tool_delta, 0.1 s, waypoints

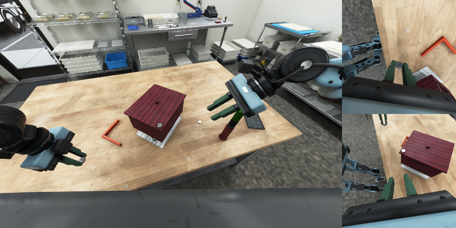R 138 280 242, -67 74 -1, -16 -13 98, 27. L -316 402 135, 21 98 1, -1 0 100, 19. Base. Camera 1350, 0 76 64, 100 0 0

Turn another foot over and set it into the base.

R545512539494532510500 L430526476500480500481 B500500500
